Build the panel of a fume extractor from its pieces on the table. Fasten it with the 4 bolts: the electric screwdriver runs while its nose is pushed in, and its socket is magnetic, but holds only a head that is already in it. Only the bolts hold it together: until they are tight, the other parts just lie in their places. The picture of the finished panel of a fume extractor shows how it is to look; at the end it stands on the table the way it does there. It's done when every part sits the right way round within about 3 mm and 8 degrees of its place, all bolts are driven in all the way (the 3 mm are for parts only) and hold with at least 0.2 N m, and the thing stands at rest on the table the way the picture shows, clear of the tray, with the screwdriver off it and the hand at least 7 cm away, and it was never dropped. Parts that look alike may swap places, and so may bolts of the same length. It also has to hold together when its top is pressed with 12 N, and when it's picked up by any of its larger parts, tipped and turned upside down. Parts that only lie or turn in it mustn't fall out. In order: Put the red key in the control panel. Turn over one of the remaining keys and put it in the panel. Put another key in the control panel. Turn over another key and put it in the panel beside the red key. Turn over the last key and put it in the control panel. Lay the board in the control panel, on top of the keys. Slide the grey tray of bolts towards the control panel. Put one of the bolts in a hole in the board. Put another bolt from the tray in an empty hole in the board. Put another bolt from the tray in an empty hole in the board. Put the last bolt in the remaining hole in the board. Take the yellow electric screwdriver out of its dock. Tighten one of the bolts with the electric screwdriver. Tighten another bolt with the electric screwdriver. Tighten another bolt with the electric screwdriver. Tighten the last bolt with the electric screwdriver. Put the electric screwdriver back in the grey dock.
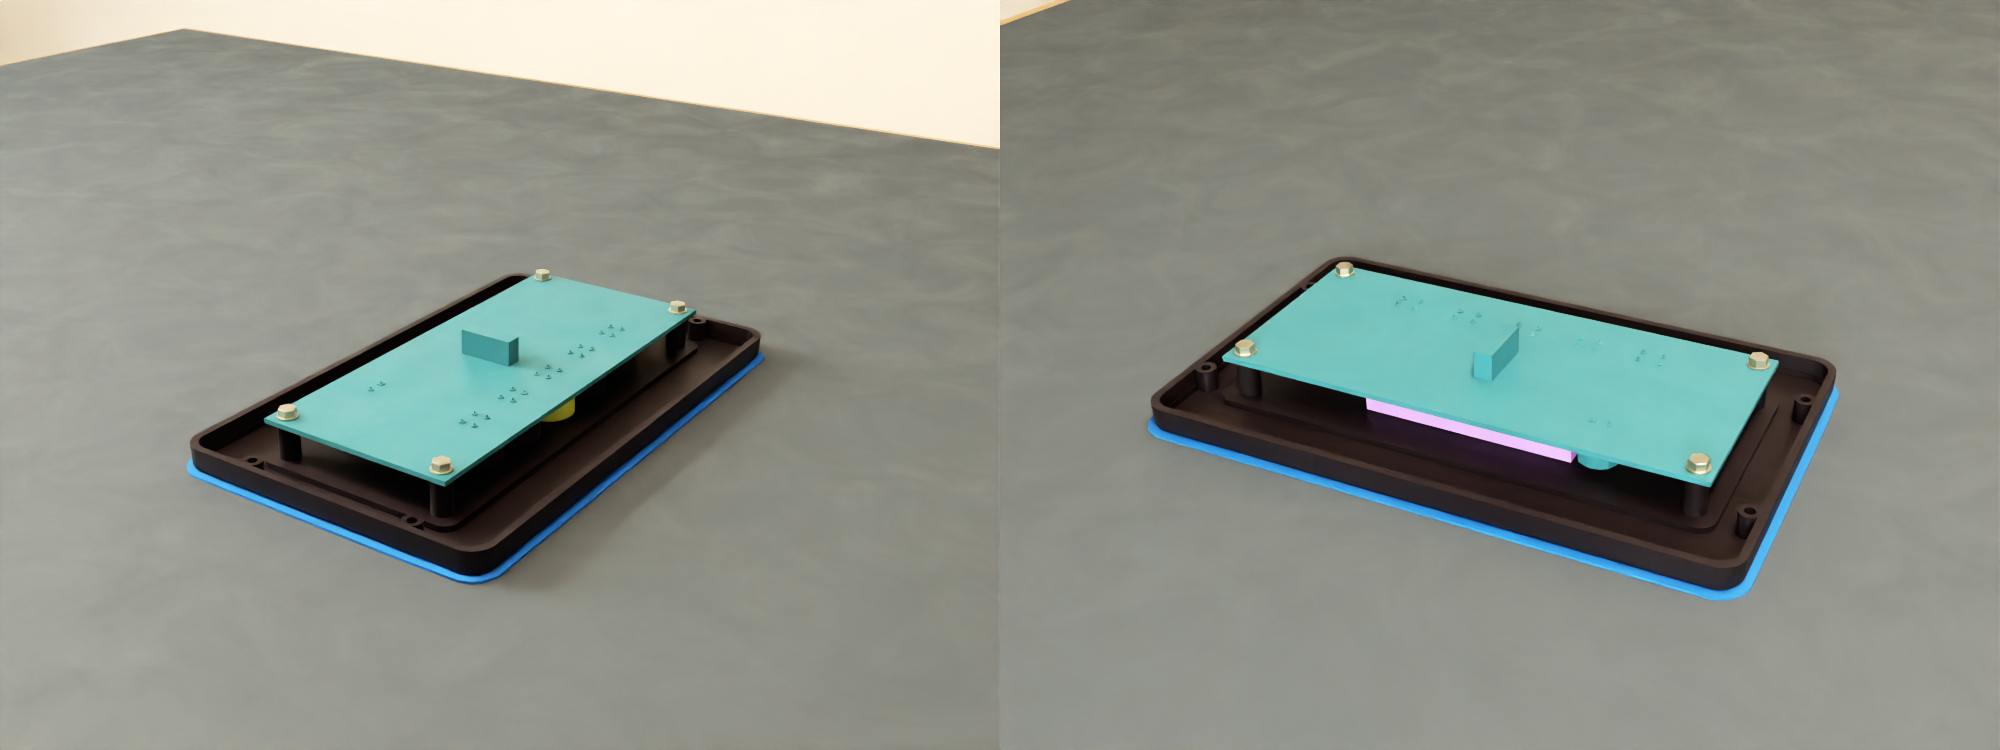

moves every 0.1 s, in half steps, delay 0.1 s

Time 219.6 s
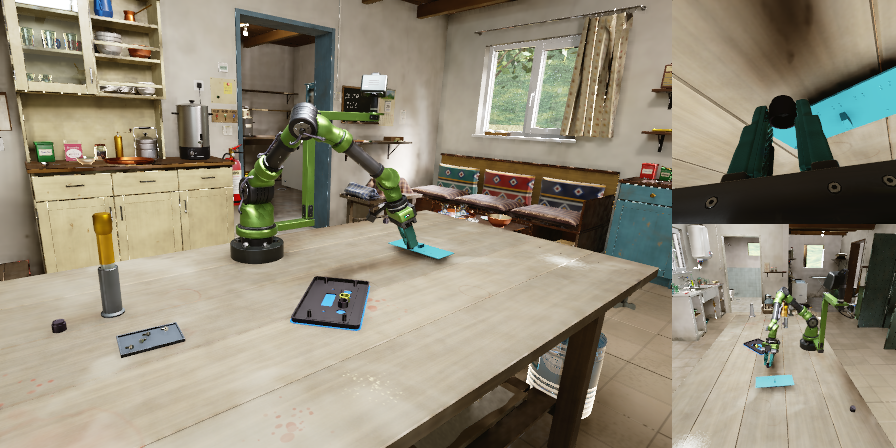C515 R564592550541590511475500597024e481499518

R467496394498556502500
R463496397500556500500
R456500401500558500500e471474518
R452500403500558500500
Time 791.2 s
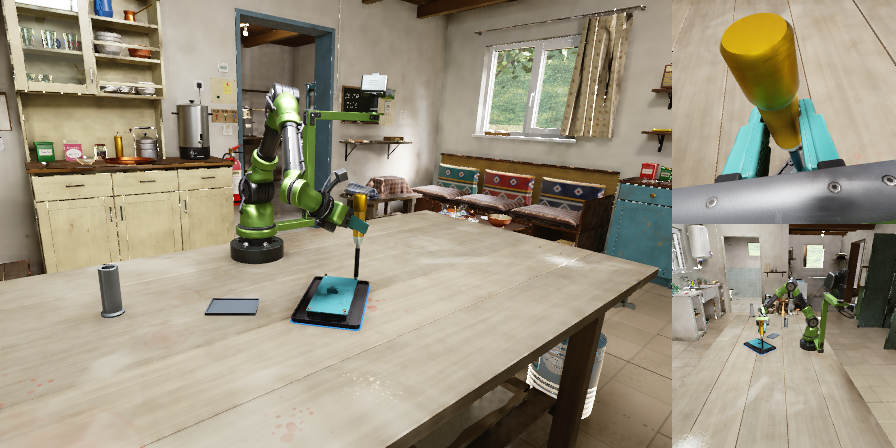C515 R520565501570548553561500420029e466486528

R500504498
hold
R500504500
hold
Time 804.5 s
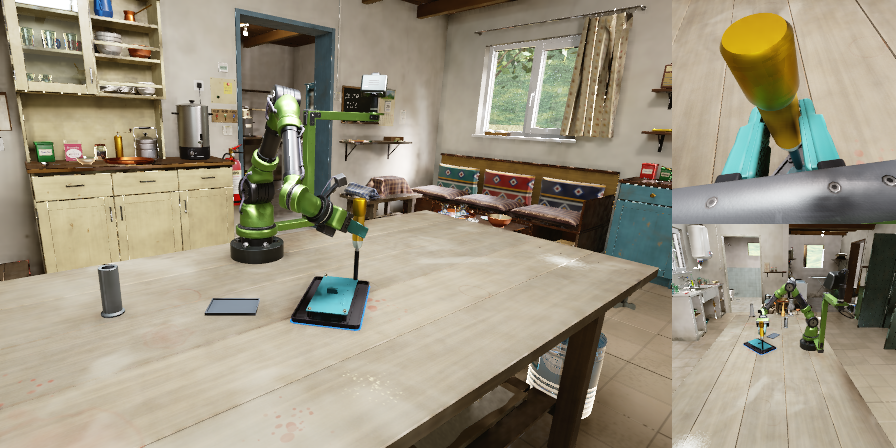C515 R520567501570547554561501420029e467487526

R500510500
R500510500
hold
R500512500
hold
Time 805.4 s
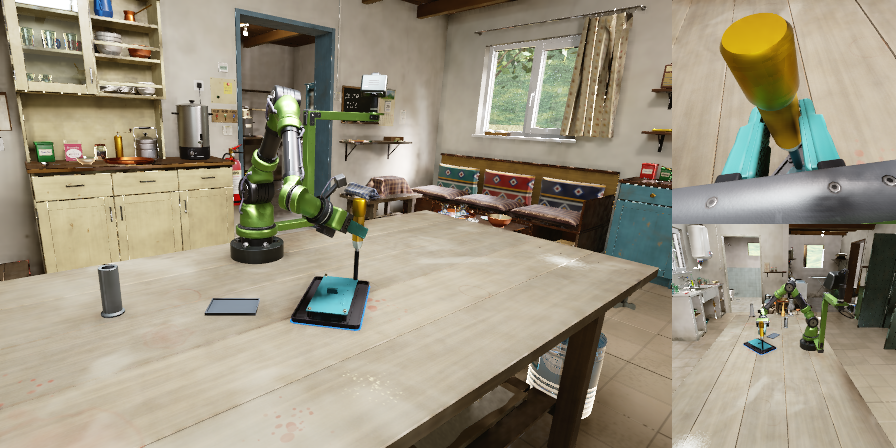C515 R520568501570547554560501420029e467488525

hold
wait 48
R500510502
R500506502
R501496504
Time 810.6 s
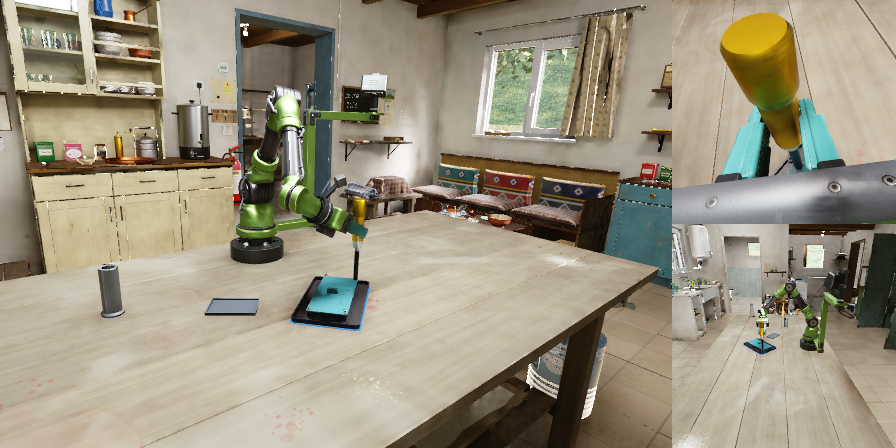C515 R520568501570547554560501420029e467488525

R500482502
R496472501
R486460501
R472462504
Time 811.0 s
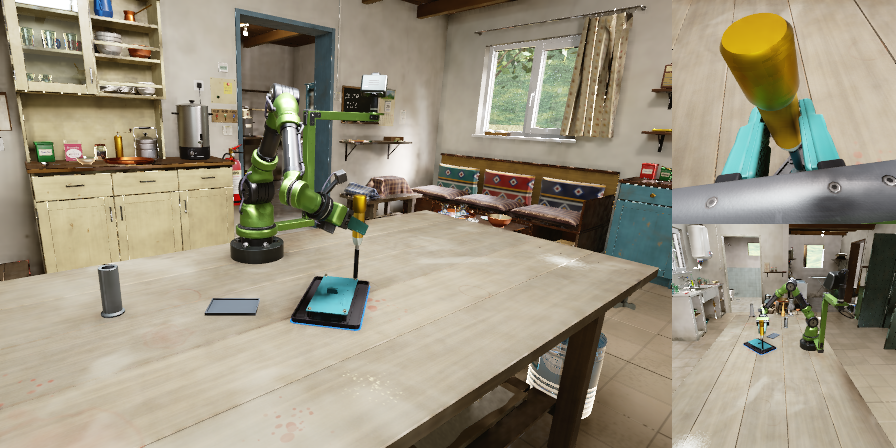C515 R520564501570548553561501420029e466486528

R451474508
R435486511
R429494512
R434500509
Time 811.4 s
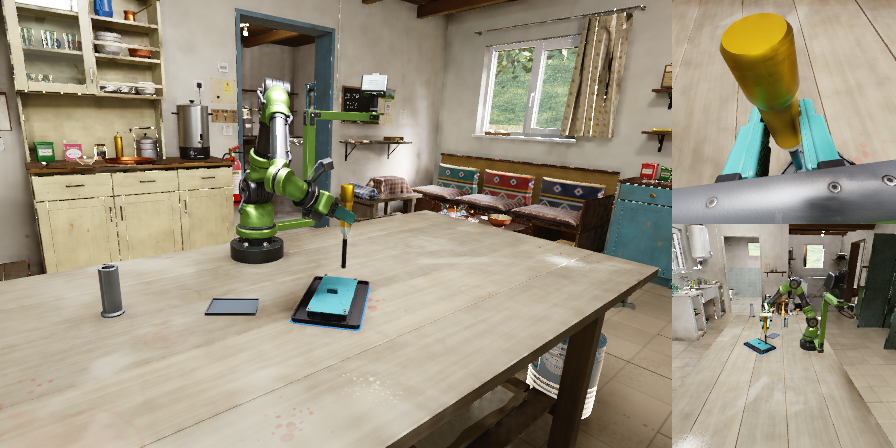C515 R510559503570548553560500420029e459482532

R454502505
R474502503
hold
R498500500
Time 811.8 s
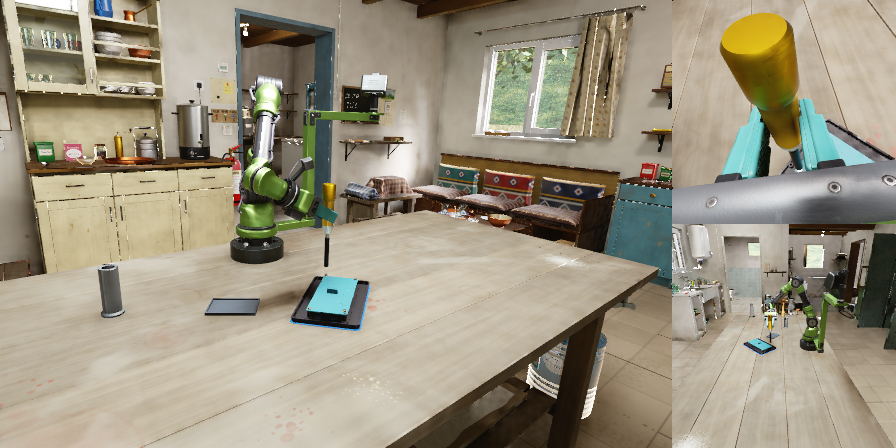C515 R500559504570548553561500420029e455481532

hold
hold
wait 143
R500502500
R500508502
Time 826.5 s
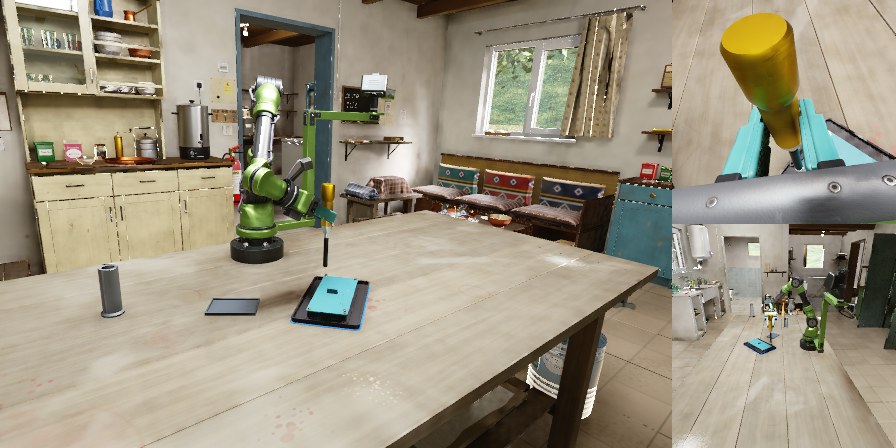C515 R499559504570548553561501420029e455481532

R500514502
R502518502
R502518502
R502516502
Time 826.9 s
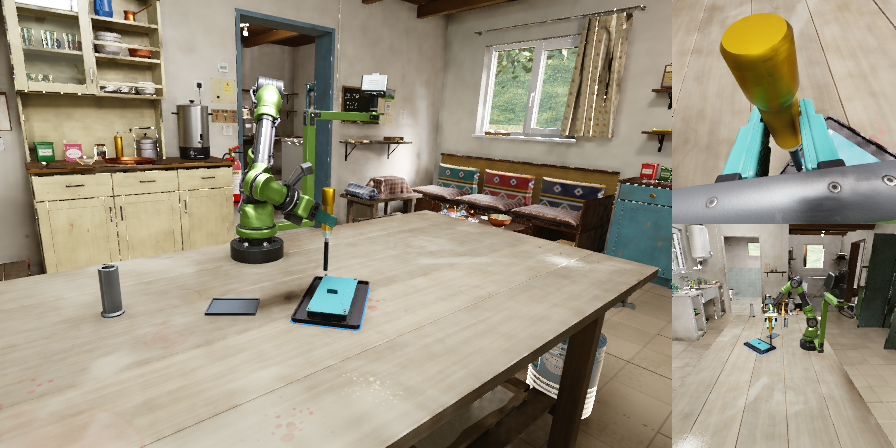C515 R500563505570548553561501420029e456482531

R502512502
R502506502
R500504500
R500504500
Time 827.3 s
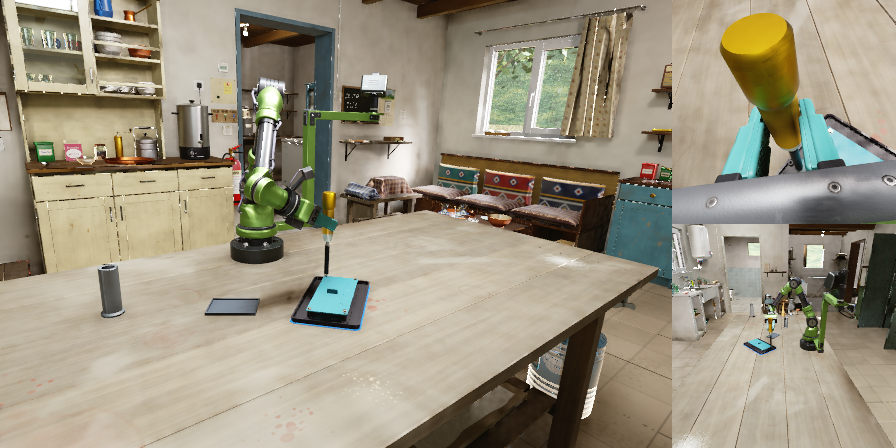C515 R500565505570548553561501420029e457483530

R500506500
hold
hold
R498504502
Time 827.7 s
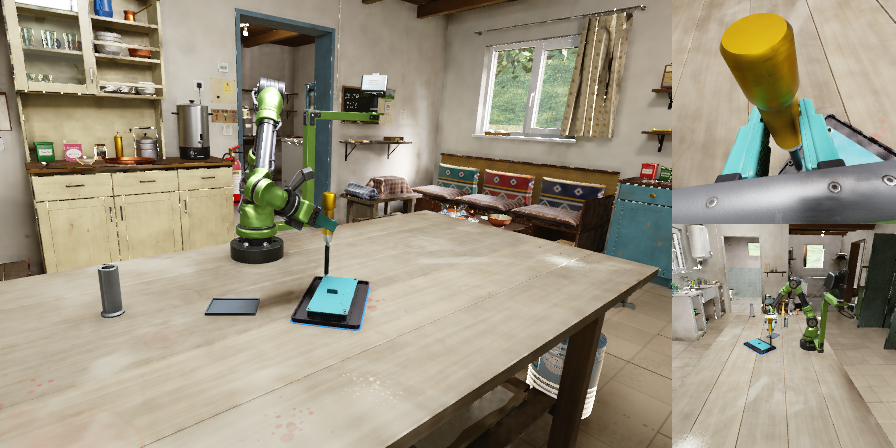C515 R500565505570548553560501420029e458483529

hold
hold
hold
hold
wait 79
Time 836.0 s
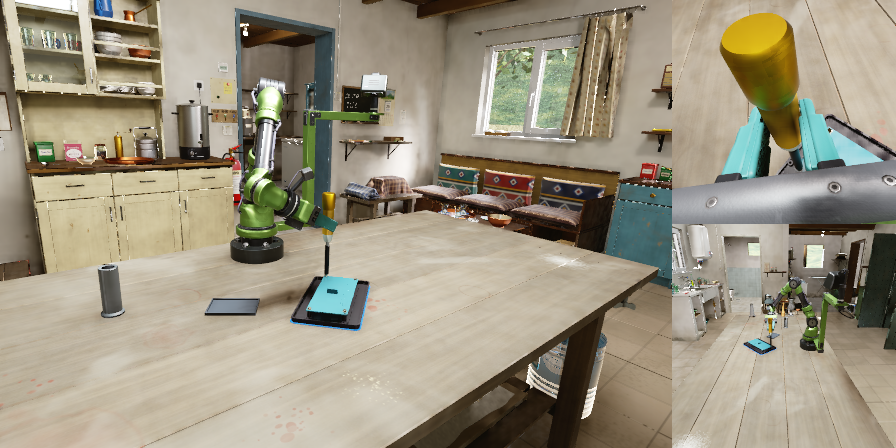C515 R500565505570547553560500420029e458483529

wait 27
R500502500
R498500500
R498500498500498500500
hold
hold
R498504500
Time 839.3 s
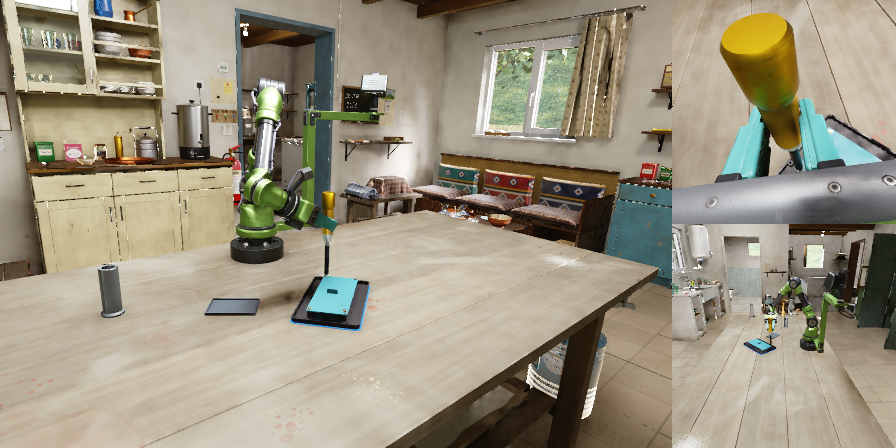C515 R500565505570547554561500421029e458483529

hold
R498506500
R498508500
hold
hold
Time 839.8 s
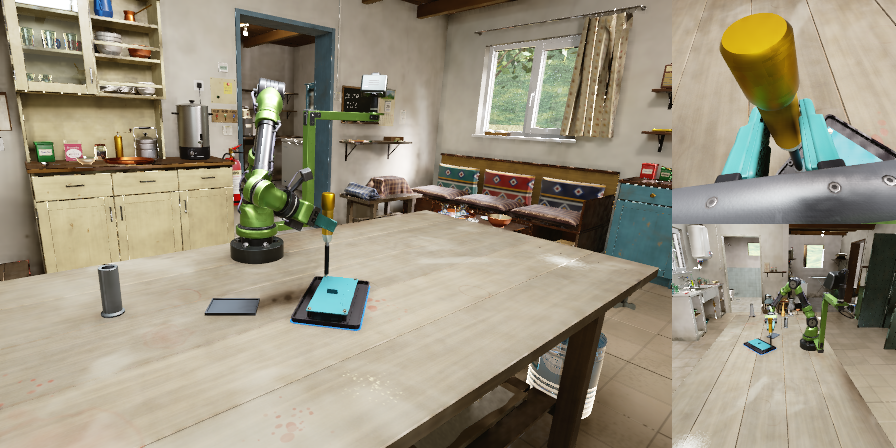C515 R500565505570546554561500421029e458483528

R498506502
hold
R500506502500500502500
R500504502
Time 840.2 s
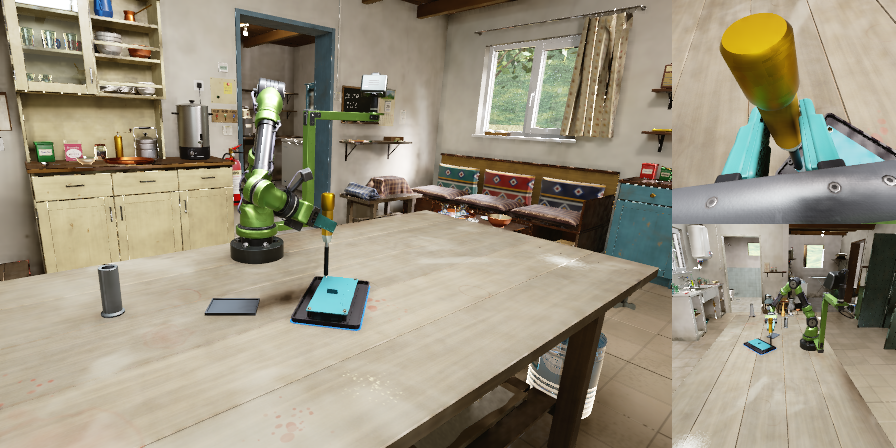C515 R500565505570547554561500421029e458483529

hold
hold
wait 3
R500506500
R500508502
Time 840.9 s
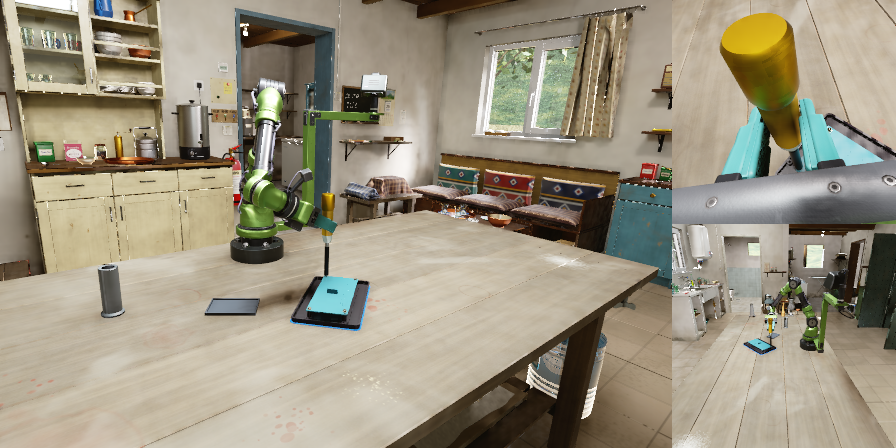C515 R500566505570547553561500421029e458483528

R500510502
R500512502
R500512502
hold
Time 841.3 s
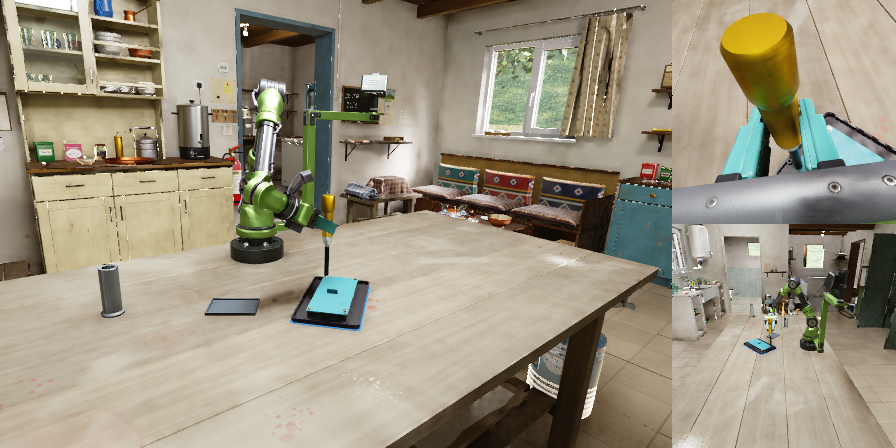C515 R500566505570547554561500420029e458483528

R501512504
hold
hold
hold
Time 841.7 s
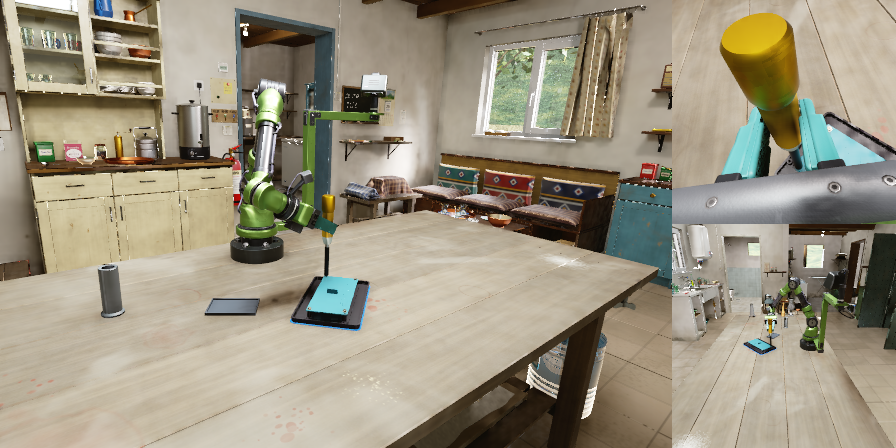C515 R500567505570547554561501420029e458484527

hold
hold
hold
hold
